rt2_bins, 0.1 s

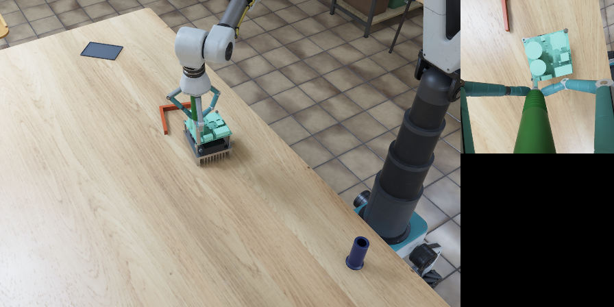R 594 -345 164, -5 -2 -100, -62 78 1, 21, tips 0 -19 165, 13 6 165, -17 7 166. Base. Camera 1096 591 1141, -38 -58 -72, -84 54 1

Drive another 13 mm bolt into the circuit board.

0 128 128 128 128 128 128 246 128 128 128 128 128 128 128 128 128 128 128 128
